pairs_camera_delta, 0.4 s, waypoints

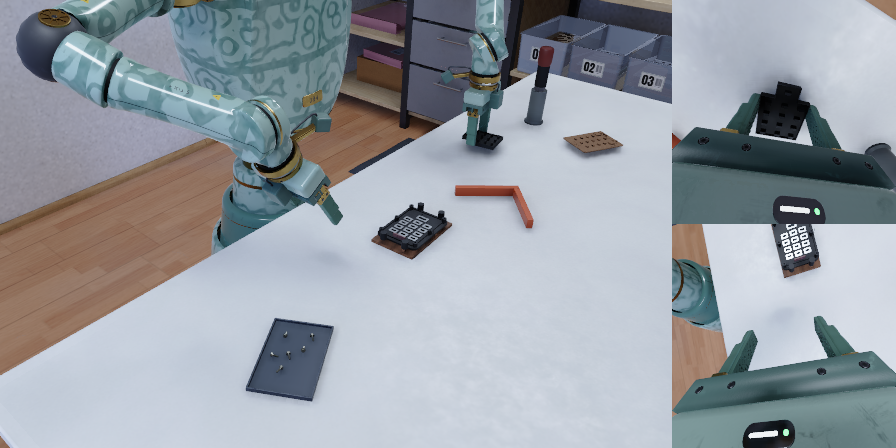R -35 -29 1027, 35 48 80, 75 37 -55, 80. L 335 -213 1499, 0 84 55, 54 -46 70, 64. Base. Camera 1446, 0 -83 -55

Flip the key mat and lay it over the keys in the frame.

R: position x=+61 y=-27 z=+48 rotation rx=+20.7 ry=+10.3 rz=-15.4 | L: position x=-11 y=-34 z=-46 rotation rx=-3.8 ry=-6.4 rz=+0.5 grip=-9 | base forward=+0 left=+0 turn_left=+0.0
